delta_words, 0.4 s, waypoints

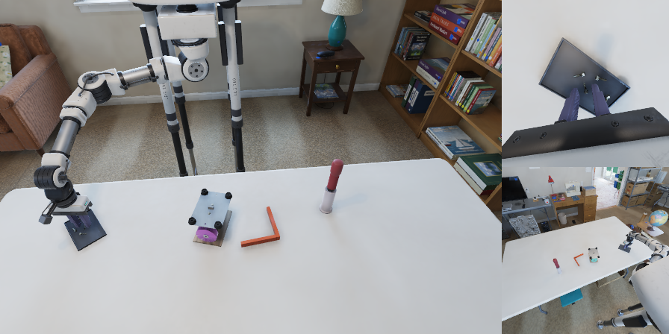R -588 823 594, 1 100 -1, -100 1 1, 24. Base. Camera 851, -1 69 73, 100 1 0

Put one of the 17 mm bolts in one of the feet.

R right 1 down 12 close 11 B500500500
